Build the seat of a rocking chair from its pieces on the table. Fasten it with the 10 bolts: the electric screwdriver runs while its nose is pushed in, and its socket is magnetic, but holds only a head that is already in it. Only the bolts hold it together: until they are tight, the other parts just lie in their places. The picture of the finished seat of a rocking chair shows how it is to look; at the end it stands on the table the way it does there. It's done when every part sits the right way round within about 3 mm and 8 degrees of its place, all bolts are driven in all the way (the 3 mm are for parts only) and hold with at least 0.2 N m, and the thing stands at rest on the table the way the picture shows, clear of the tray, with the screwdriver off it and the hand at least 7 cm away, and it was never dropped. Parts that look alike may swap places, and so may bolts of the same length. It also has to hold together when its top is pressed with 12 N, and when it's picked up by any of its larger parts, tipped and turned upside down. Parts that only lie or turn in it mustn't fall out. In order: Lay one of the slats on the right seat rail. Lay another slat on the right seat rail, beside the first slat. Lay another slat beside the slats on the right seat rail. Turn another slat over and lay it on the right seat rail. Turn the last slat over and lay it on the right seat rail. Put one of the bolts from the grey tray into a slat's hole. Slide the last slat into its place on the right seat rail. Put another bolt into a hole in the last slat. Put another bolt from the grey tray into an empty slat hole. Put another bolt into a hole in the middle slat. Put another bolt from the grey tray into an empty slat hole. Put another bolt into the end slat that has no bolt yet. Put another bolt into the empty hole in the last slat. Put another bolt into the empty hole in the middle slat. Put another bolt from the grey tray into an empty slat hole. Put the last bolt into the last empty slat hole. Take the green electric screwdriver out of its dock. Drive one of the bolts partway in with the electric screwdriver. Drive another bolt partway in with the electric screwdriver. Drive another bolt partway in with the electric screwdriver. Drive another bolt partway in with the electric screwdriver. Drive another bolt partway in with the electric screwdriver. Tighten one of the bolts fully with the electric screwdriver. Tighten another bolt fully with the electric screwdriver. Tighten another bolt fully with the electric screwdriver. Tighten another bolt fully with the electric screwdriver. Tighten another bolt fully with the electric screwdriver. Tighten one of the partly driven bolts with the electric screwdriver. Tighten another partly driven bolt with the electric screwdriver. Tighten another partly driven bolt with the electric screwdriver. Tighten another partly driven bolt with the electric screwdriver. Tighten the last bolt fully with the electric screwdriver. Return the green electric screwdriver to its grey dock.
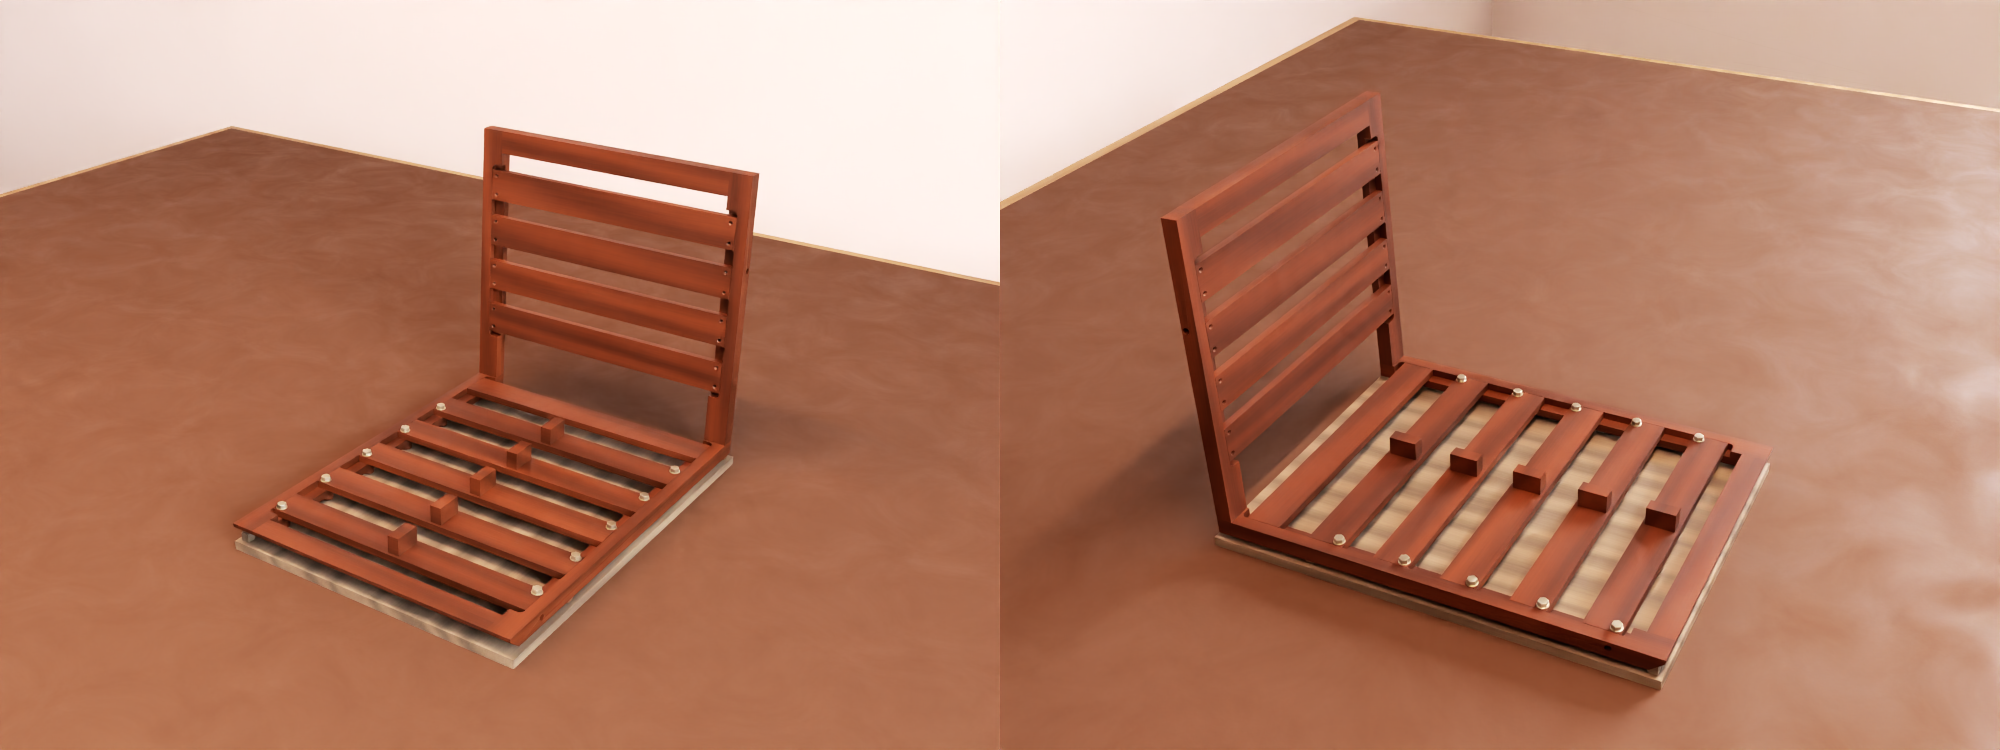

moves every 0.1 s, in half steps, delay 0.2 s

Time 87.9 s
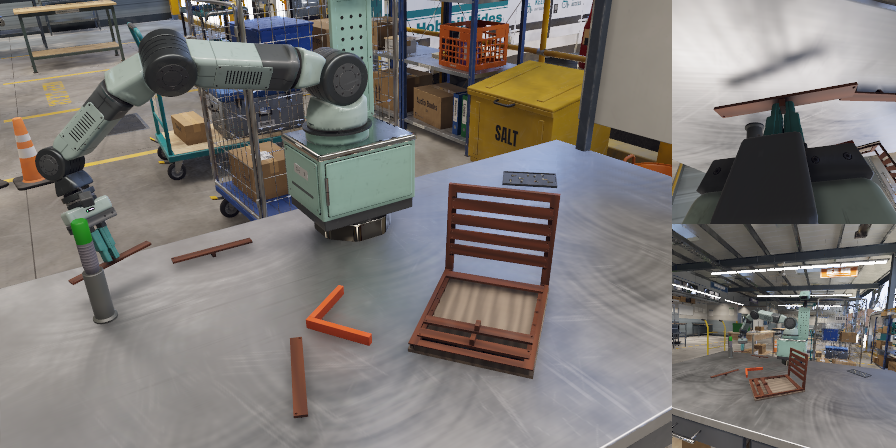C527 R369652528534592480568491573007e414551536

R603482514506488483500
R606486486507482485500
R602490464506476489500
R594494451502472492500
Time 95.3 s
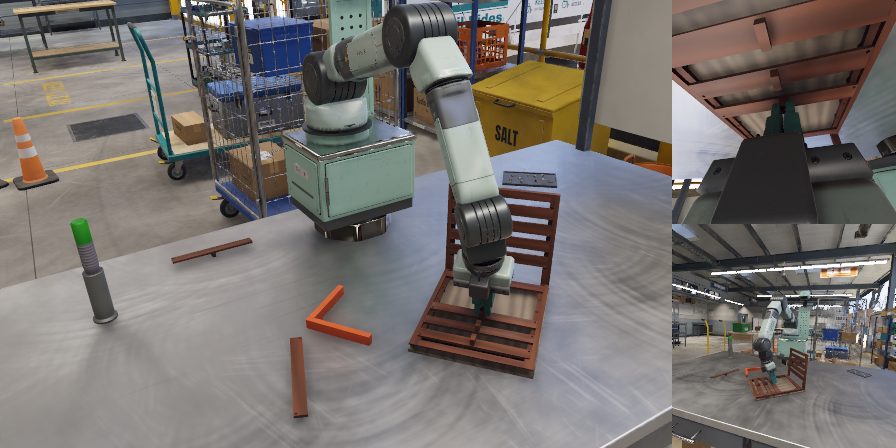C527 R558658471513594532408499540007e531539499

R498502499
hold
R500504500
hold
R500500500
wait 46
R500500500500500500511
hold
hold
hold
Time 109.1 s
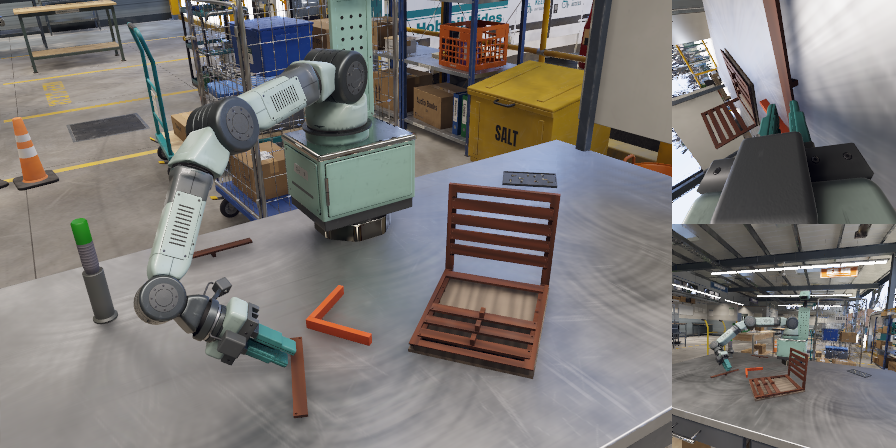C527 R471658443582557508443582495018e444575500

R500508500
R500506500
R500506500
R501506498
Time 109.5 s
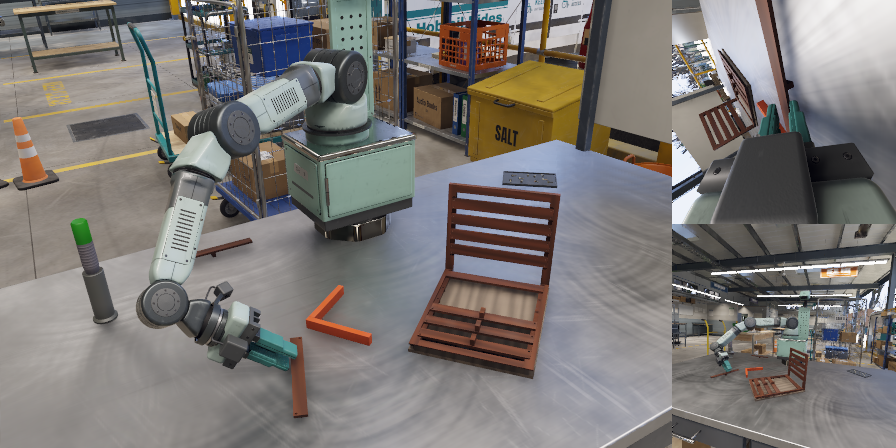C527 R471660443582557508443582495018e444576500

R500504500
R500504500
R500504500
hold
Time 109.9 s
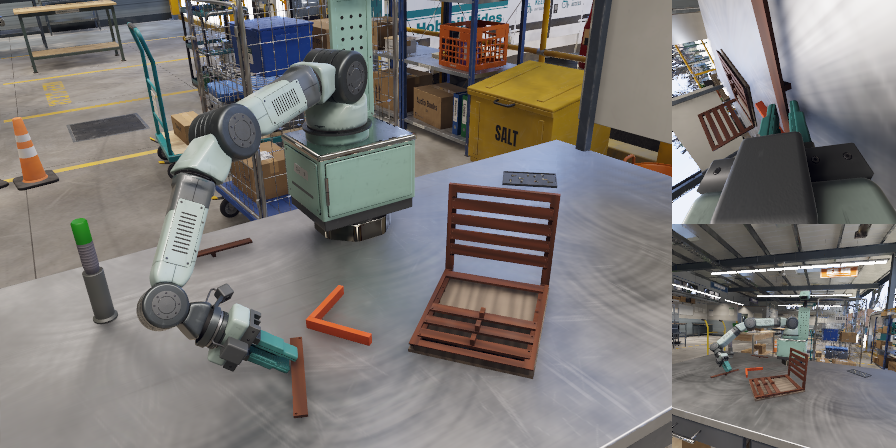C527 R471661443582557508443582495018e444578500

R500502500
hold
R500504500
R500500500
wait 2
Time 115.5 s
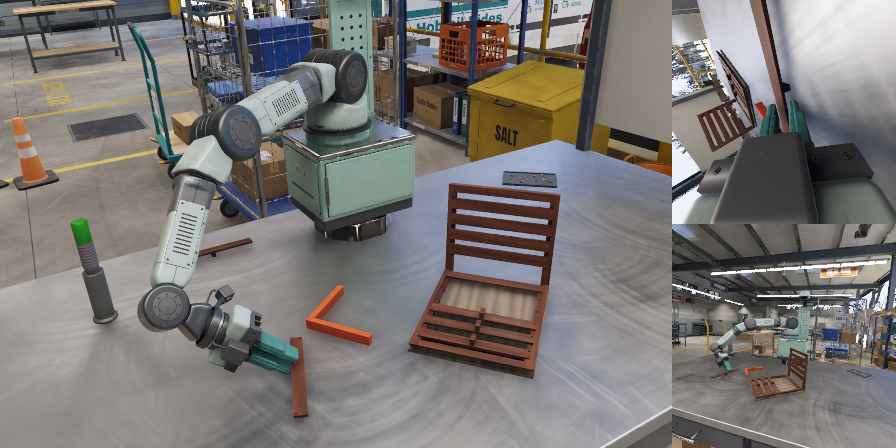C527 R471661443582557508443582495018e445578499

R505500497
R504500499
hold
hold
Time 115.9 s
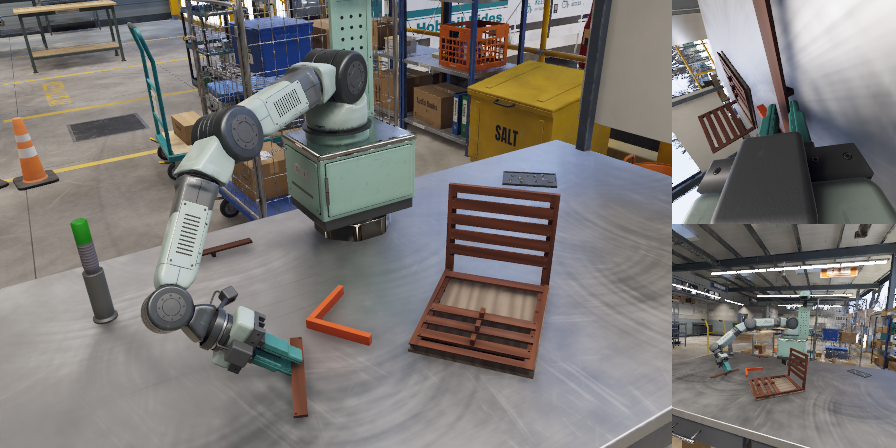C527 R473661442582557508443582495018e446578499

R500500500500500500496
hold
hold
R500500500500500500496
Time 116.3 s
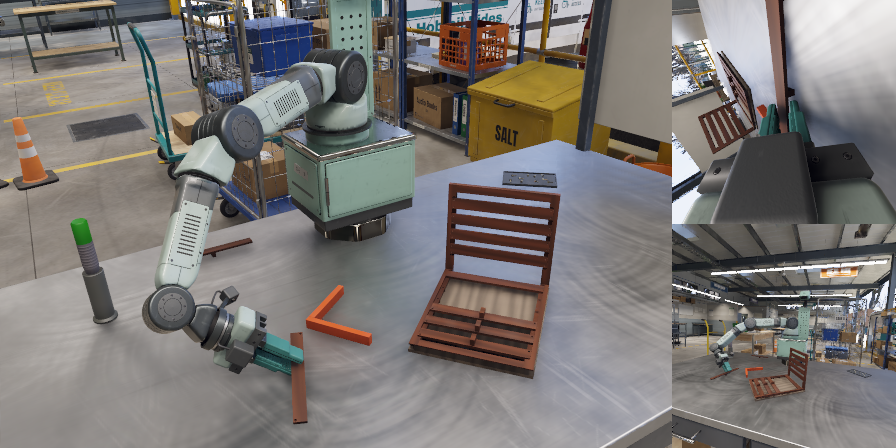C527 R473661442582557508443582495018e446578499

hold
R500500500500500500497
hold
R497502501500500500497
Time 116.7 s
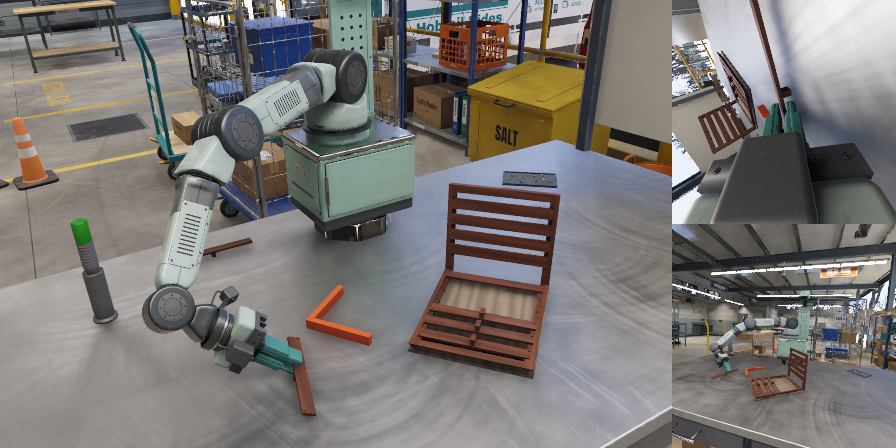C527 R473661442582557508443582495010e446578499

R497502501
R497500501
R500498500
R500494500
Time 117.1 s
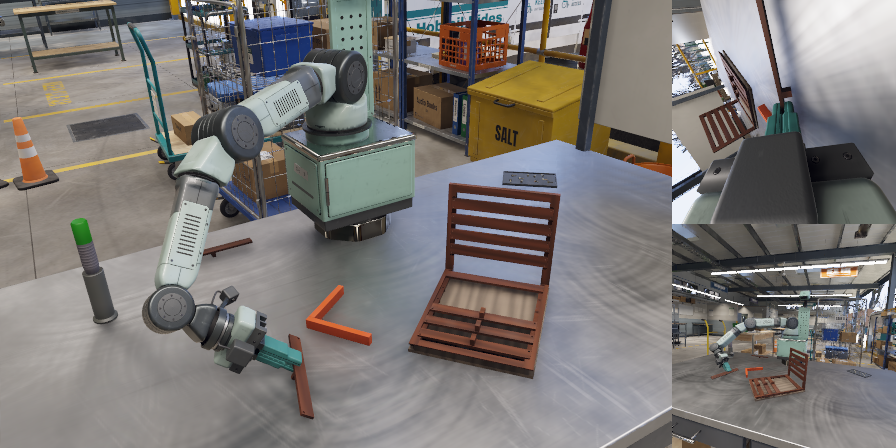C527 R474661442582556508444583494004e446578499

R502490501499502502505
R502486501
R502484501500500500500
R502484501
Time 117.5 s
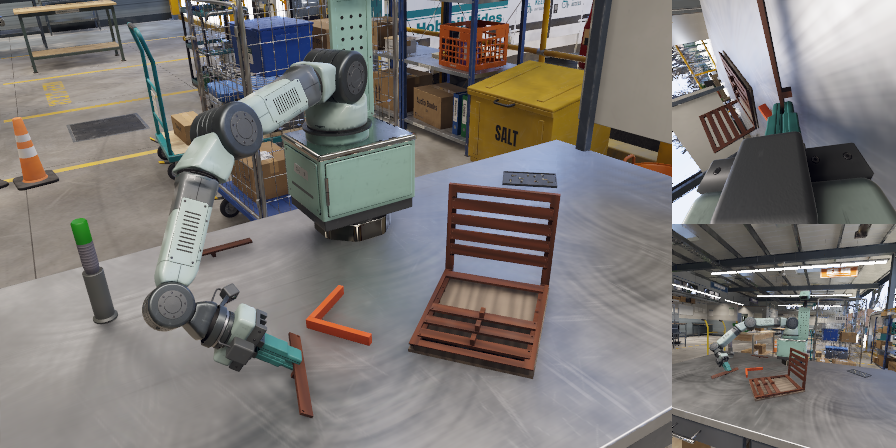C527 R474660442582557508443582495004e445576499

R500484500
R500484500
R500488500
hold
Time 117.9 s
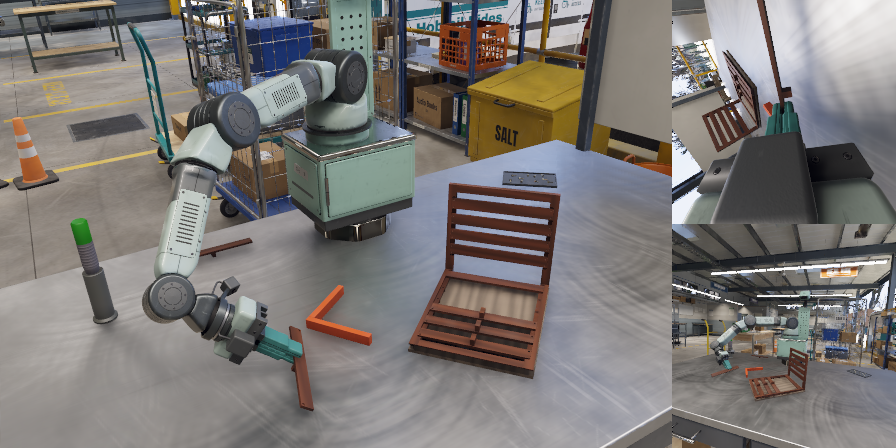C527 R474656442581557508443582495004e445572499

R498498499
hold
hold
hold
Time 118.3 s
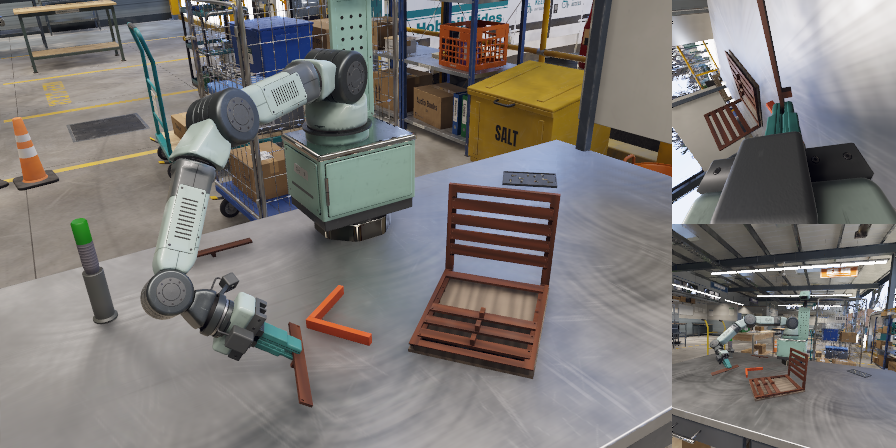C527 R474655442582557508443582495004e444571499

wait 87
R500500500500500506500
R498502499497500516500
R498504499495500530500
R499506502493500540500
R502504501492498550500
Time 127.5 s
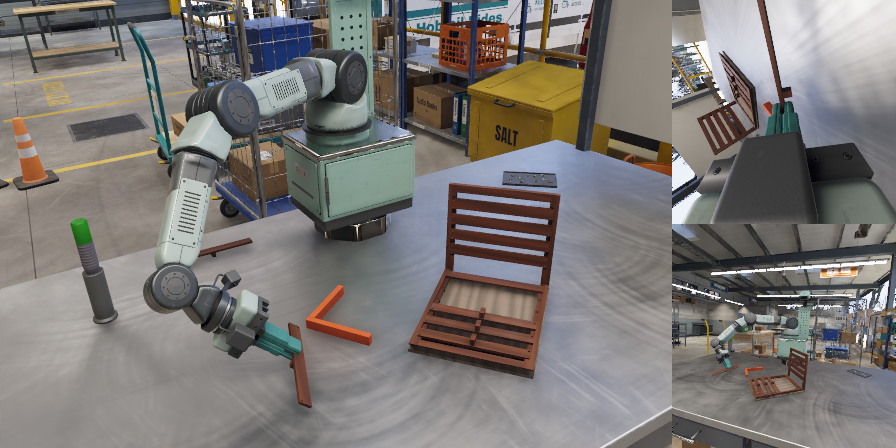C527 R474655442577564507436577494004e445567499

R503502499490498556500
R503502499489498560500
R502502501490498558500
R502500501492498552500
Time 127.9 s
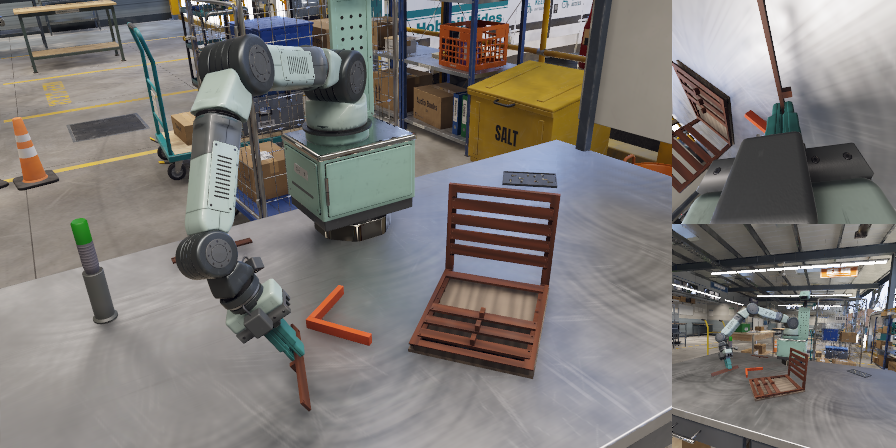C527 R474656442547588502412547489004e454548497

R502502501492498546500
R500508500492500537500
R498516499493500527500
R500518500496500518500
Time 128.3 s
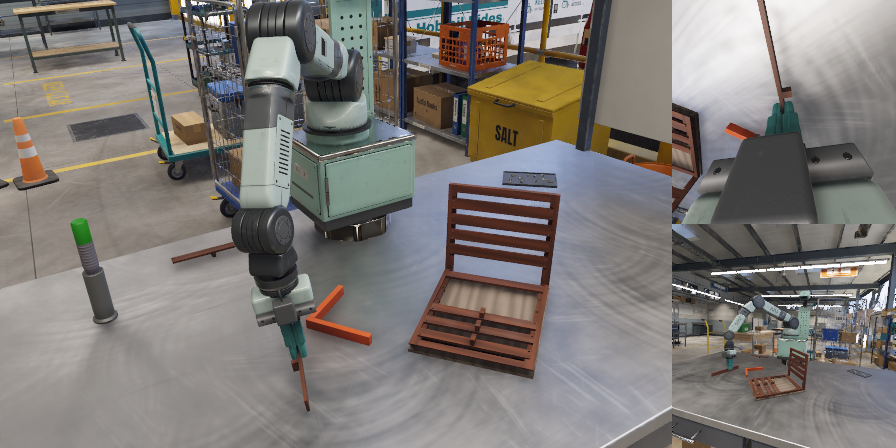C527 R474657443512599496402511485004e475535494

R501518503
R501510503499500502500
hold
hold
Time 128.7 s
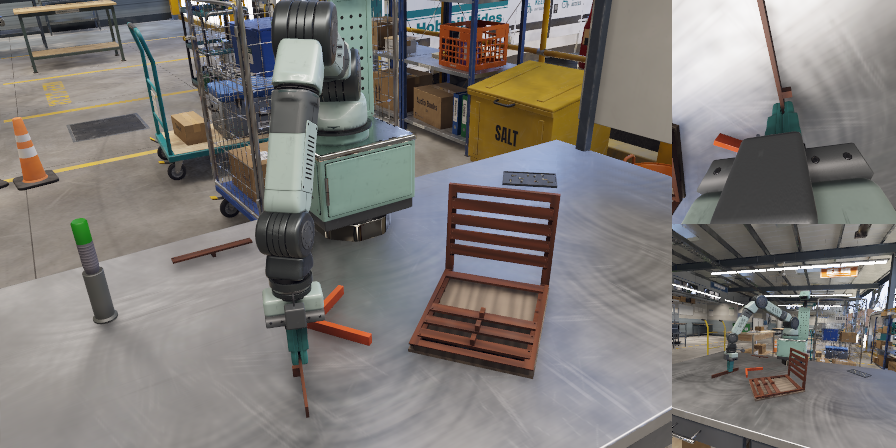C527 R474660443501600493401500485004e485535492

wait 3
R500502500
R501504498
R501506498
R500504500
R498504499
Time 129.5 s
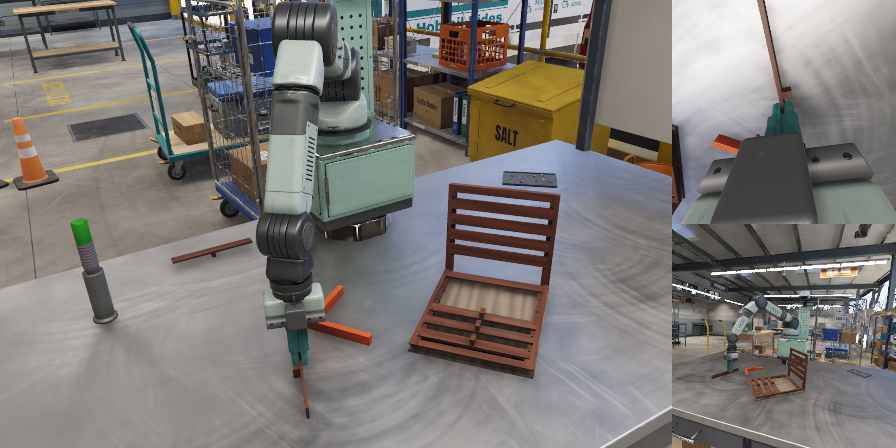C527 R474661443501600493401500485004e485535492

R498504499
R500504500
R500504500
hold
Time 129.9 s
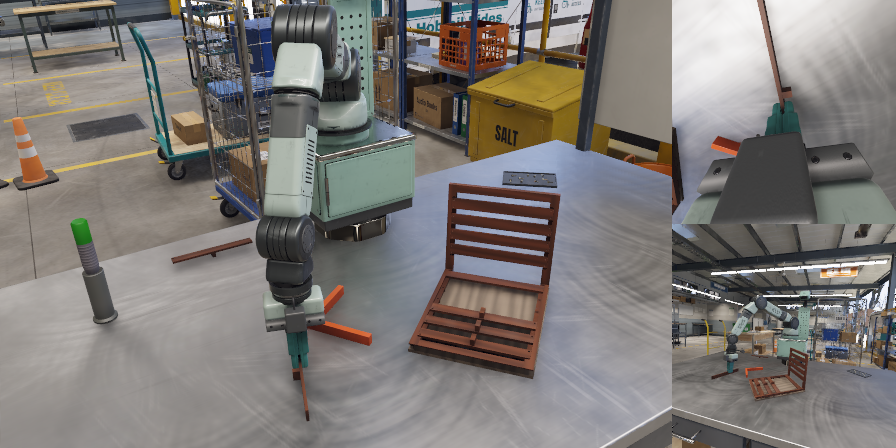C527 R474662443501600493401500485004e484536492

R500502500
R501502498
hold
R500500500
hold
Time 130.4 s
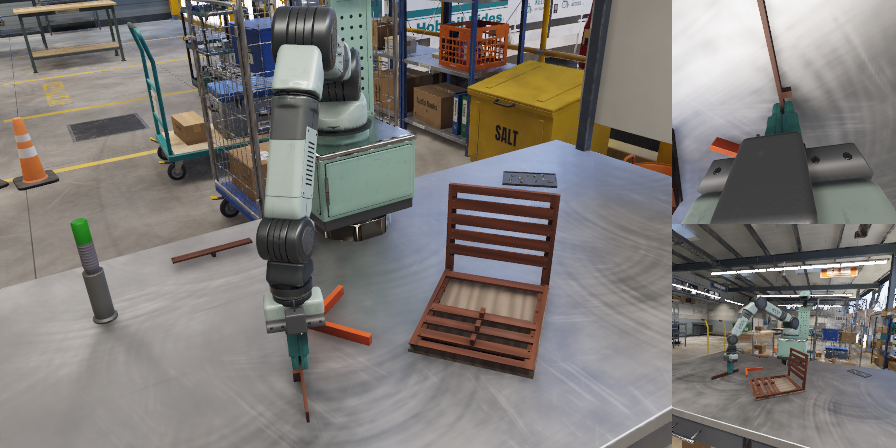C527 R474663442501600493401500485004e484537492

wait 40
R498500499500500500514
hold
hold
hold
R503496499
R503486499
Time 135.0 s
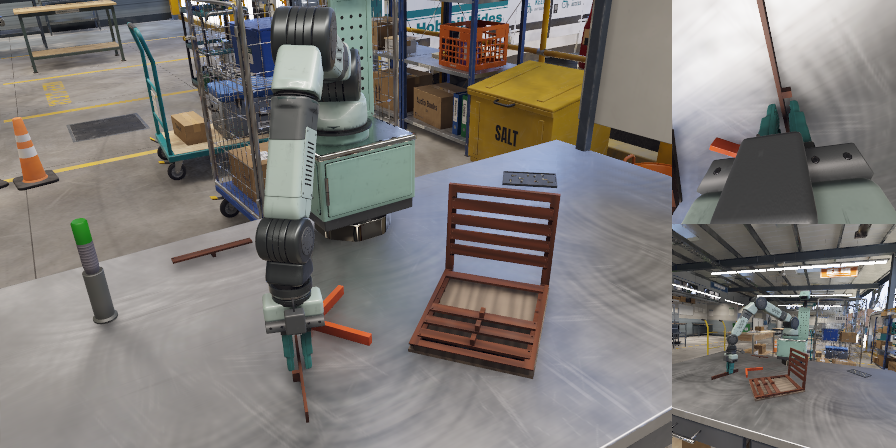C527 R474663442501600493401500485018e484537492

R499476497501496498500
R491468495502482492500
R484464491504468487500
R477472486502452480500
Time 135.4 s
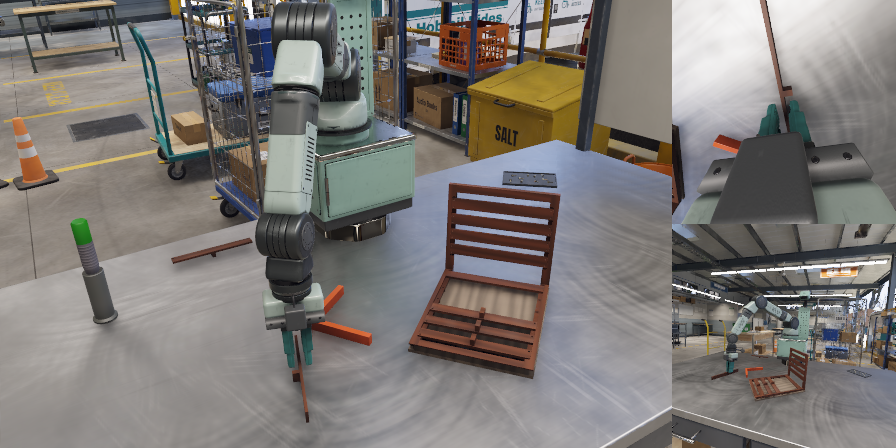C527 R474660442502600493401501484018e484535492

R475484486500444475512
R471488484497440472500
R473490485493440468500
R471492484488442467500
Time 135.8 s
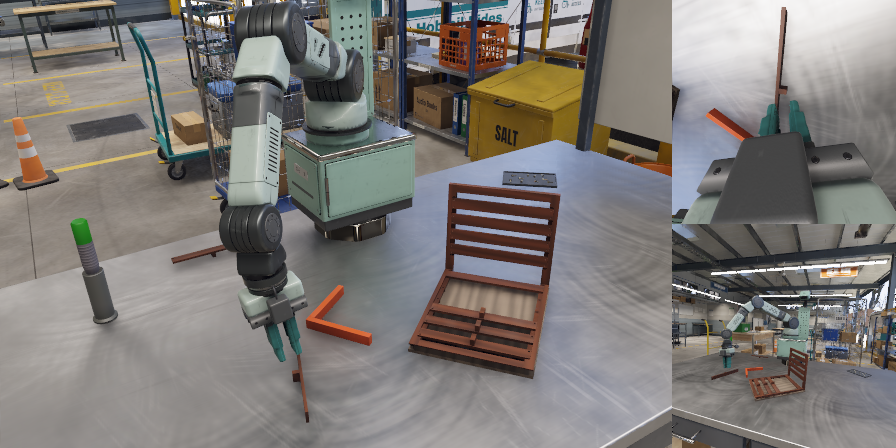C527 R470654439518598498413515453018e468536495

R476492484483444467500
R477492486479442468500
R484492491477444467500
R487494494475446467500
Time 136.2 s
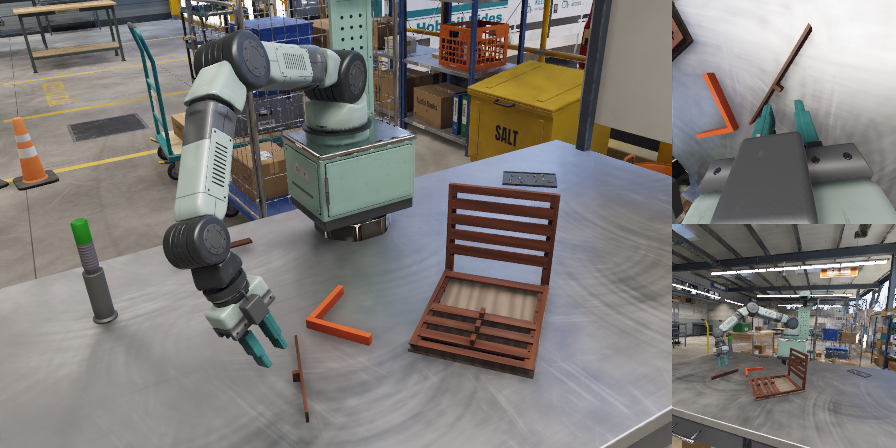C527 R464652436540591503447526419030e451549498

R493498496474452469500
R499502497474456470500
R506508500476464476500
R514516502481472481500
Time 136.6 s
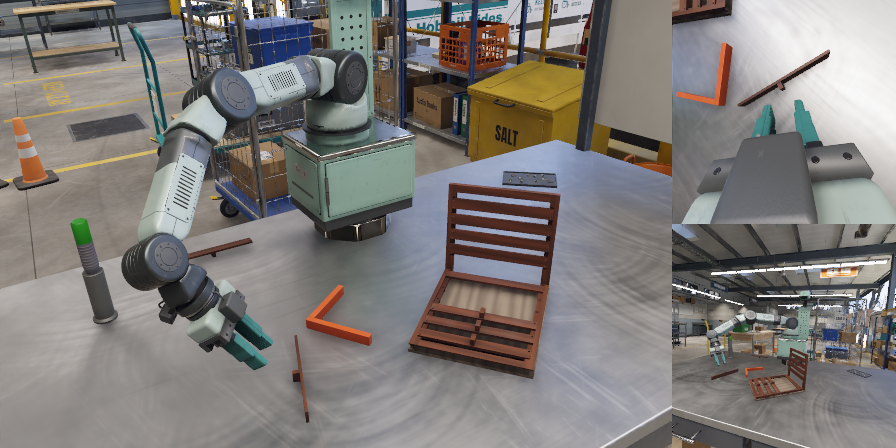C527 R461650434559580508490517402030e444565500

R520520502486480485500
R518518502492490491500
R515514501
hold
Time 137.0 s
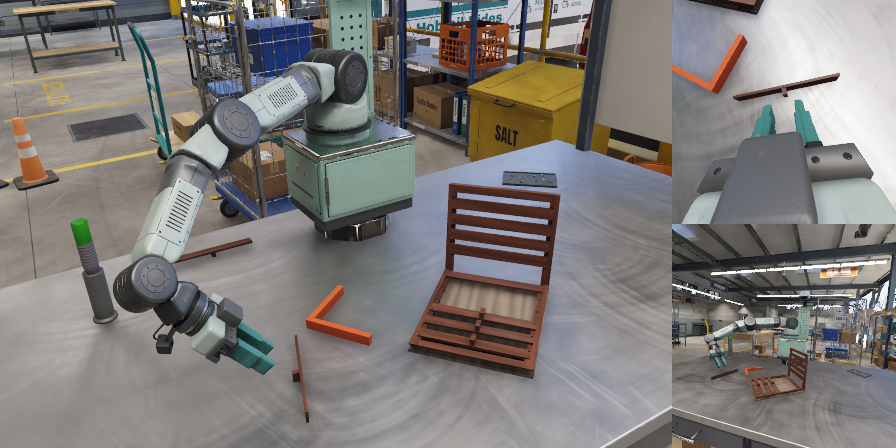C527 R463653435569571511514502401030e445578499

R502502501500500500500
hold
hold
hold
hold
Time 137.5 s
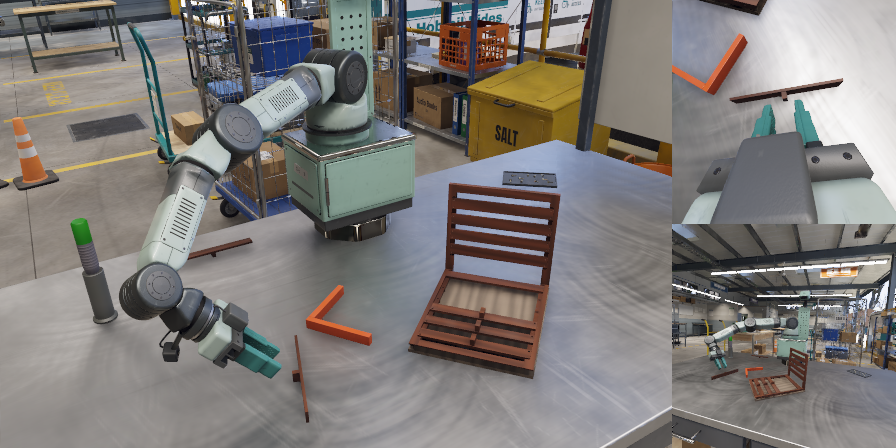C527 R465655435570571511515501401030e445579499

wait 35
R500500500500500500496
R504504501
R506508500
R509512499500500500505
R513516500500500500505
R513516500
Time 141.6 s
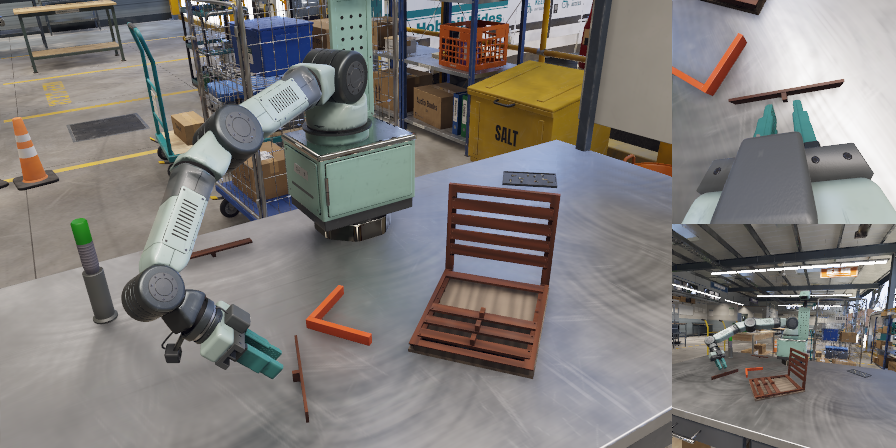C527 R466656435570571511515501401024e445579499

R510514501500502500497
R508512501
R512514502
R514514502
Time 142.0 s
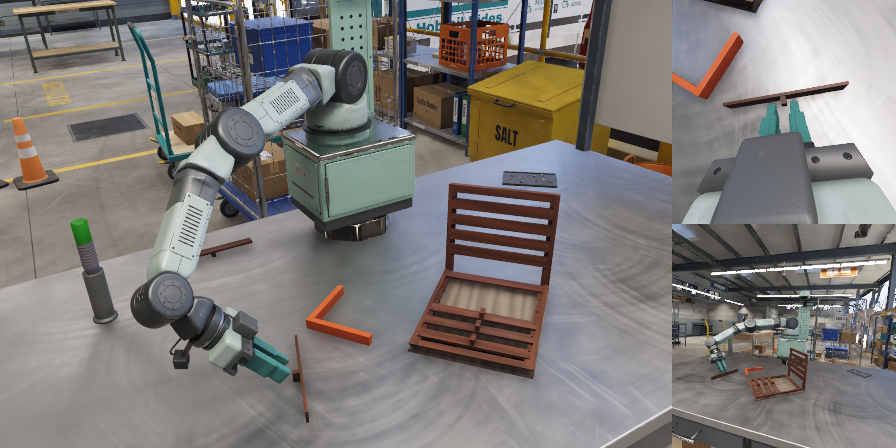C527 R469659435570570511515501401018e446581499

R510512501
R506508500
R504506499
hold
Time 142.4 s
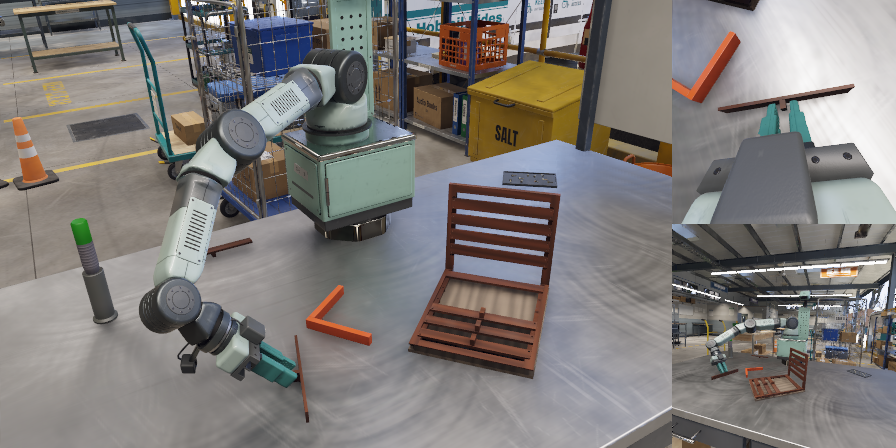C527 R471662435570570511515501401018e447581499

hold
R499500502500500500496
hold
R500500500
R500500500500500500496
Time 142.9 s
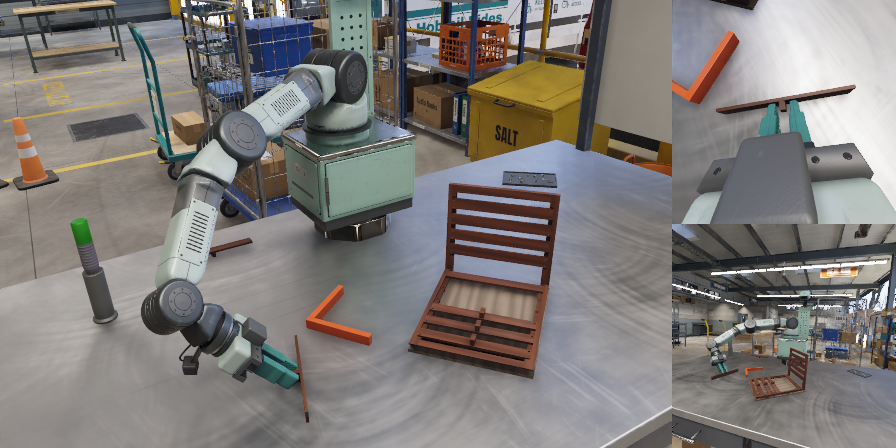C527 R472663435570570511515501401018e447582499

hold
R500500500500500500497
hold
hold
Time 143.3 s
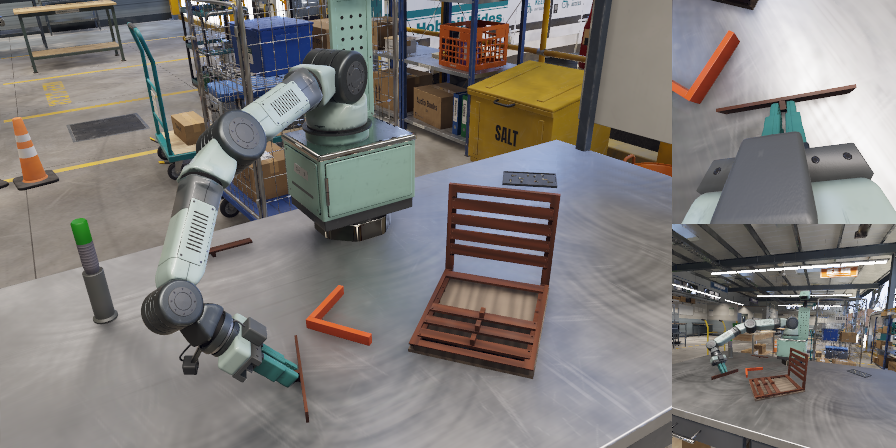C527 R472663435570570511515501401010e447582499

hold
R500496500500500500497
R500490500
R502482501
R502478501
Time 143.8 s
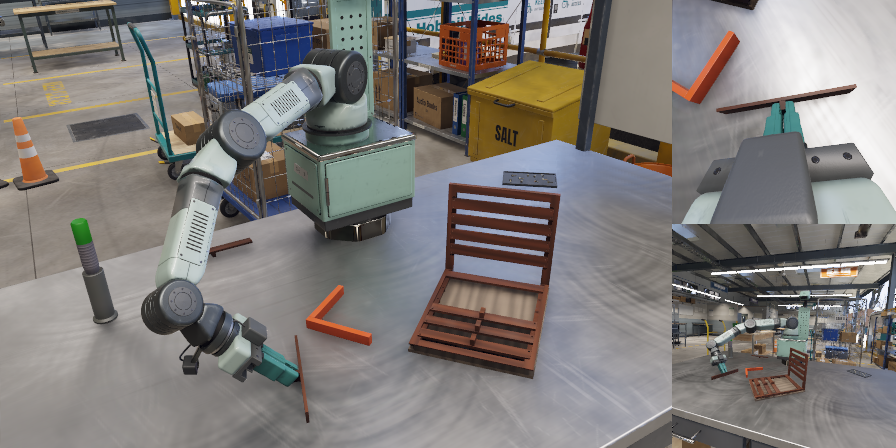C527 R472662435570570511515501401007e447581499

R502476501
R500476500
R500480500
R500486500
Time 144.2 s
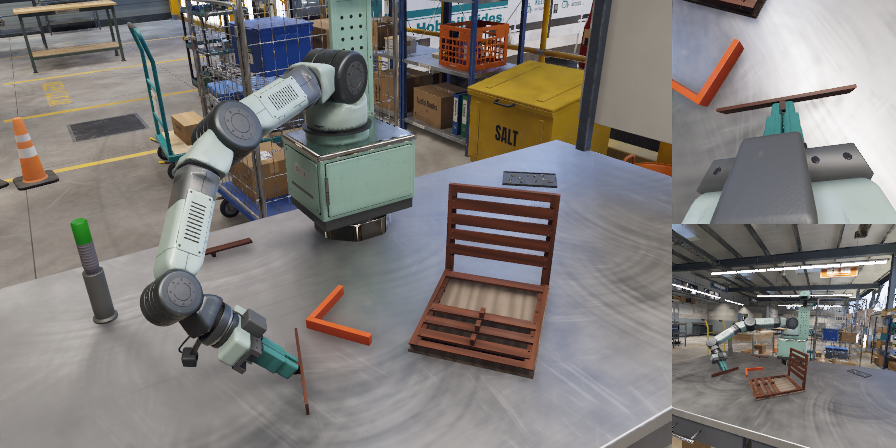C527 R472658436570571511514501401007e445577499

R500490500
hold
hold
hold
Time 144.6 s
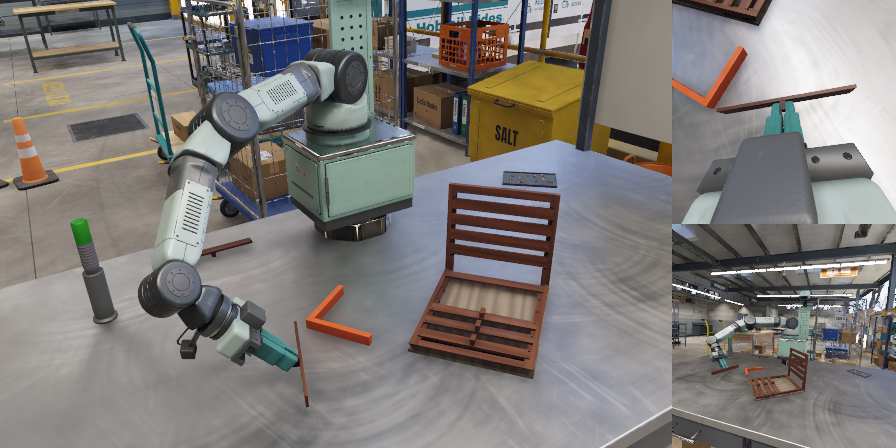C527 R472655436570571511515501401007e444574499

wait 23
R496492499502502501500
R492480499506508502500
R499464502518516504500
R516450503534526507500
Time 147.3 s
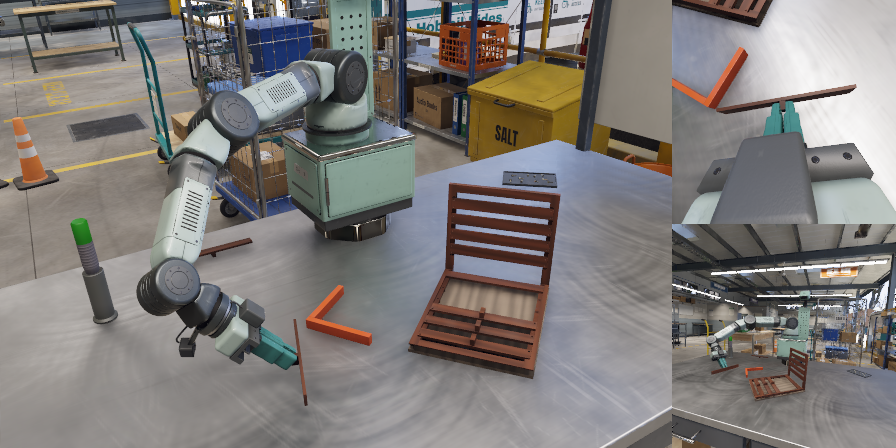C527 R471653435570571511513502401007e444573499

R545448504546532508500
R569454508555534512500
R589466512558534517500
R596478516557534519500
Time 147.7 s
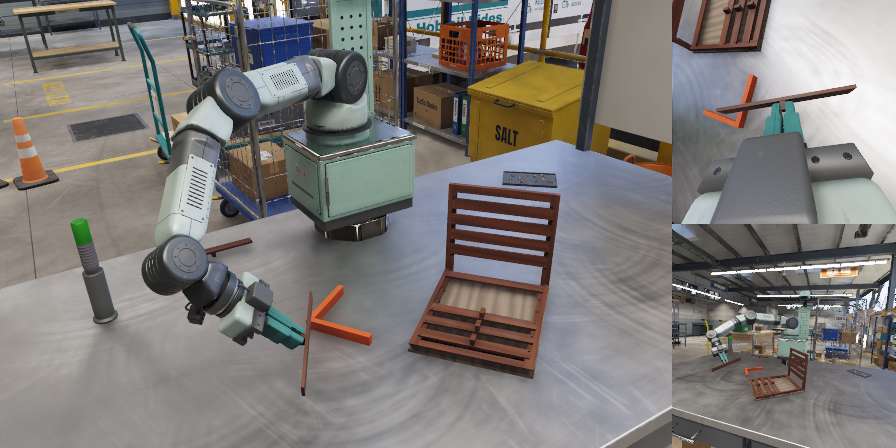C527 R478643436569571516492529405007e446564499

R601486520556532520500
R603490525553530524500
R598494528550528527500
R595498531550528529500
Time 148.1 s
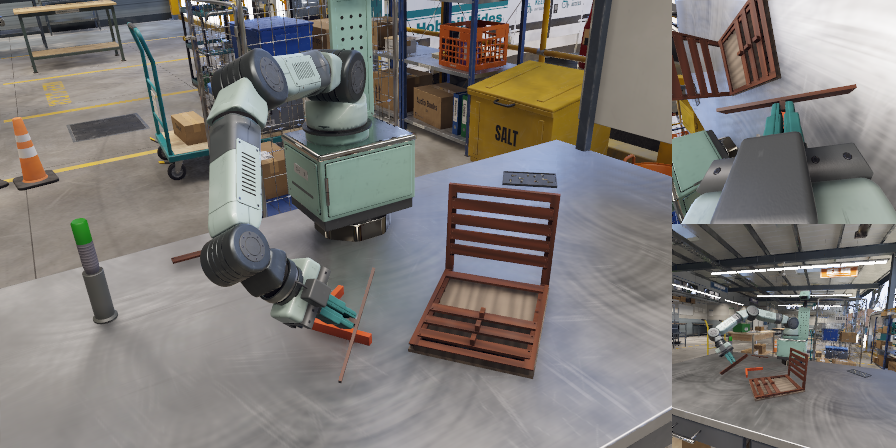C527 R499639440563571530463562430007e459555493

R595500537547528530500
R595502543545528531500
R592502547543530535500
R591504549542530539500
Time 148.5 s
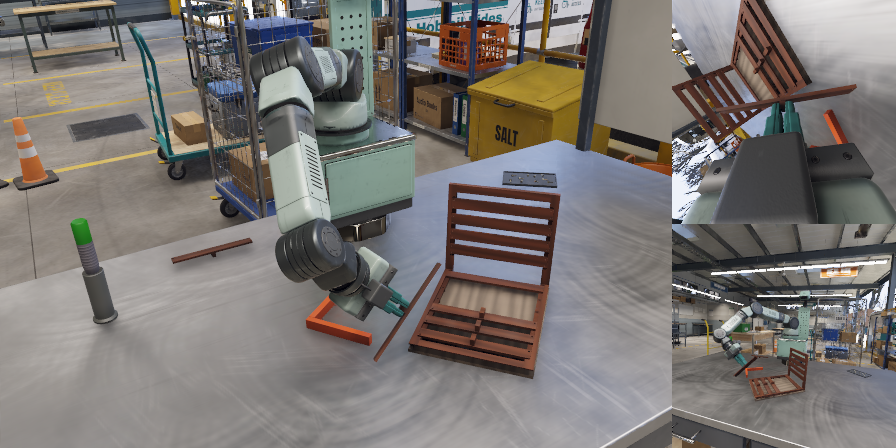C527 R520638448555571544437570466007e476550489

R590506552541528543500
R588508558540528546500
R583512561537532548500
R578520559533532548500
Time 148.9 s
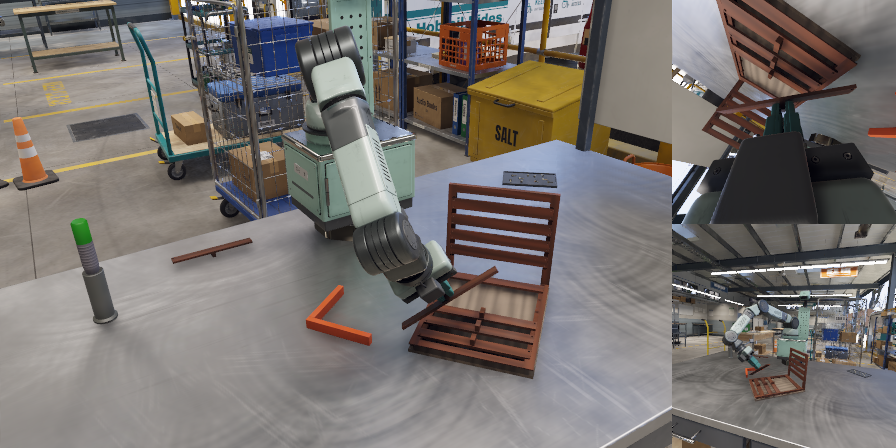C527 R540639459543571555414551502007e494547488

R568528556529528547500
R560534555526526544500
R541538543516520535500
R530544531511514525500
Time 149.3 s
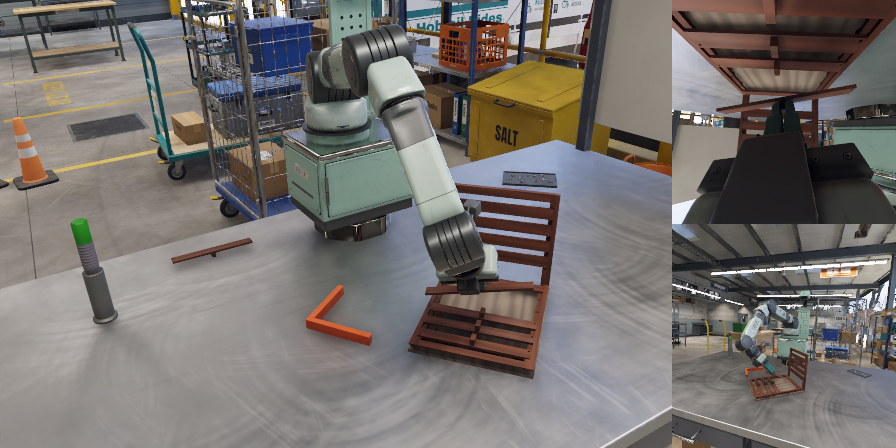C527 R556644472531571564406514530007e513547490

R516536516506508514500
R508526509503504505500
R501514503
R500506500500500500500
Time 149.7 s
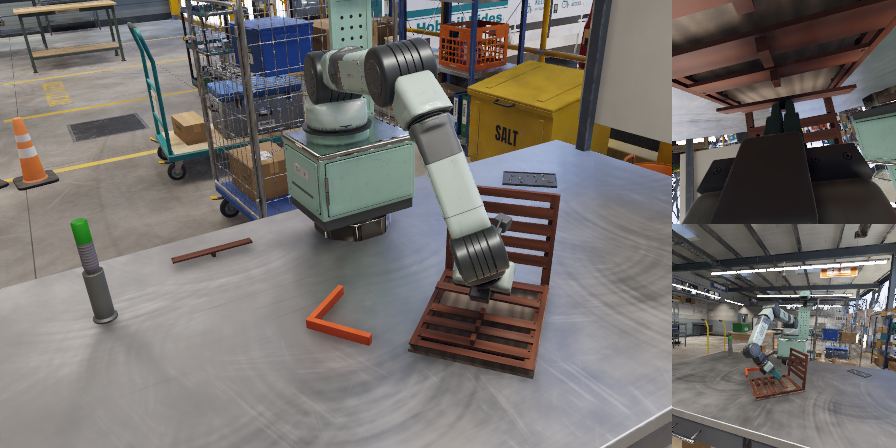C527 R562652478525571566408496539007e522552491

hold
hold
hold
hold
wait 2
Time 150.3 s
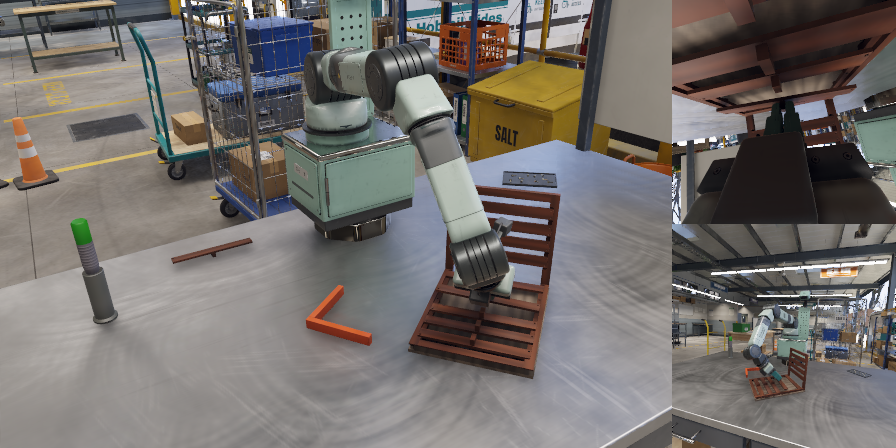C527 R562654478525571566408496540007e523554491

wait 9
R498504499
R498508499
R500510500
R500510500
hold
R500502500
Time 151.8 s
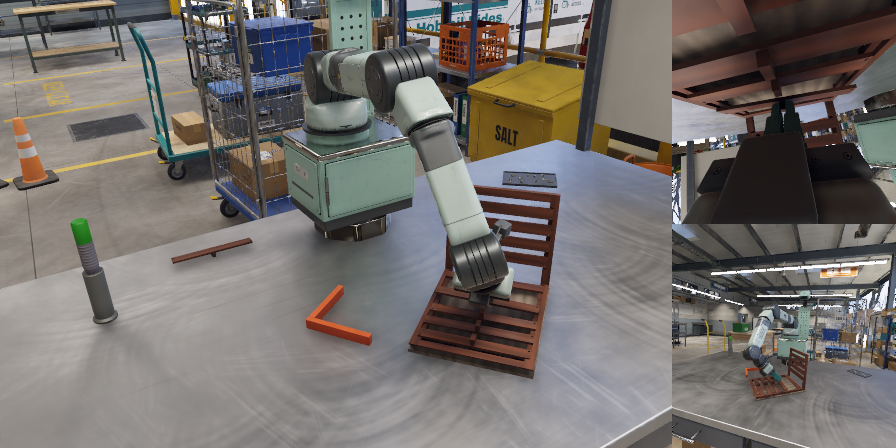C527 R561655478525571566408496540007e523555491

R502502501
R503502499
hold
R500500500499500497500
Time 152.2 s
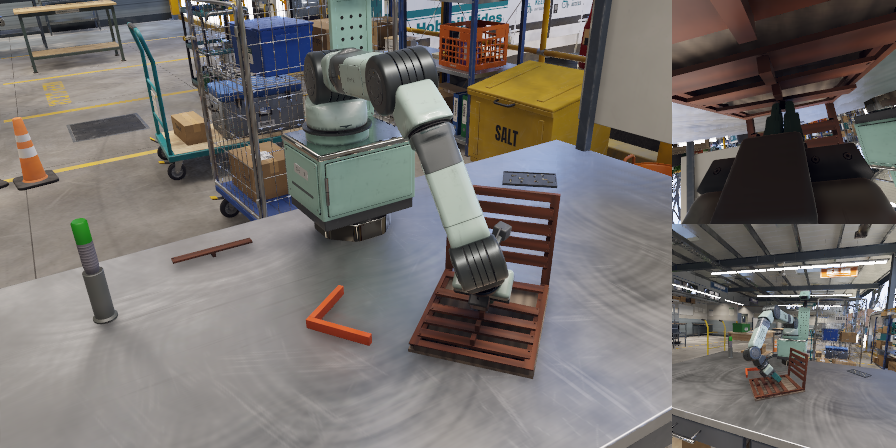C527 R561656478525571566408496540007e523556491

R500502500
R500504500499500497500
R500504500499500497500
R500502500499500497500
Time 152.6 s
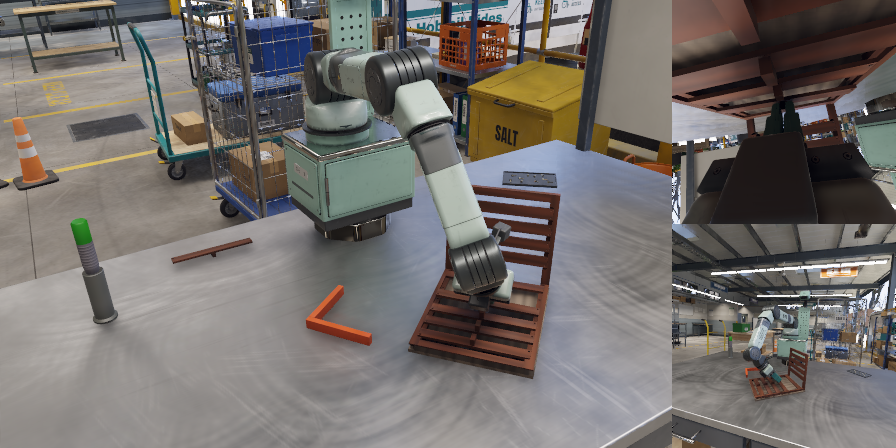C527 R562656478526571566408497540007e522556490

R500502500499500497500
R500502500499500497500
R500502500
R500502500
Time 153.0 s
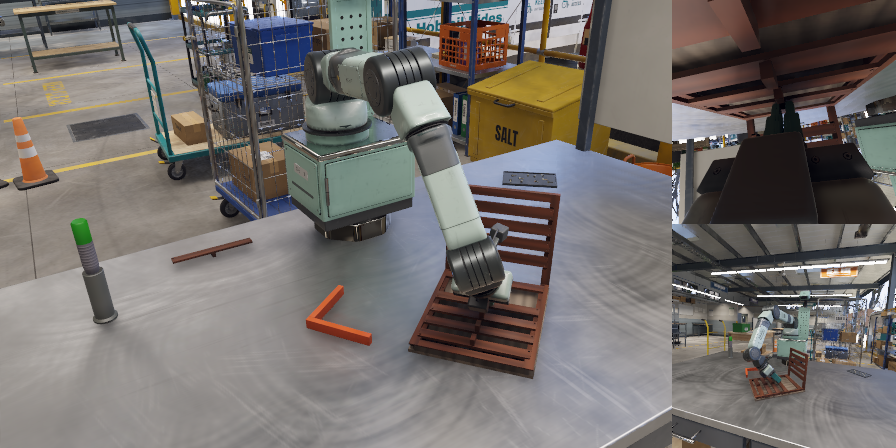C527 R561657478527571565408499540007e522556490

R500504500
hold
hold
R500504500
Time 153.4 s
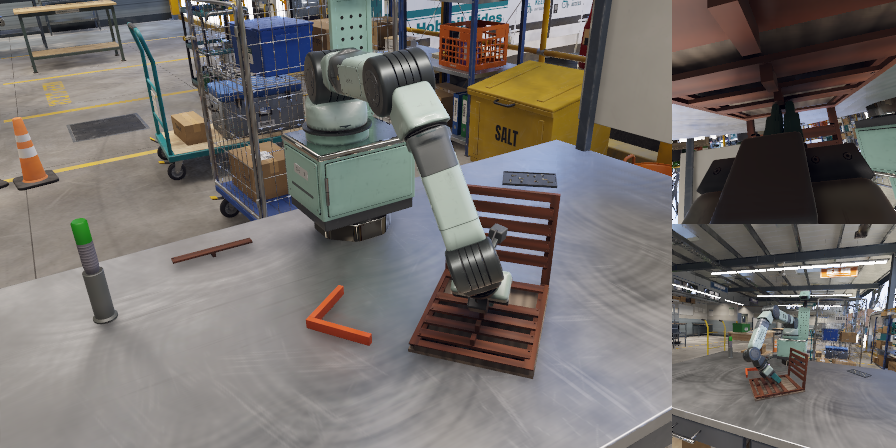C527 R561657478528571565408500540007e521556490

R500506500
R500500500
hold
hold
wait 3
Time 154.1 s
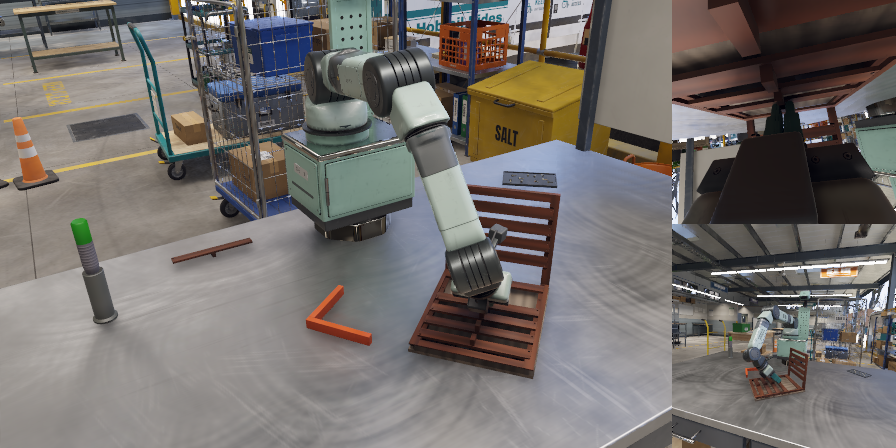C527 R561657478528571565408500540007e521556490

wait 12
R499500502
R499498502500502500500
hold
hold
hold
R500502500
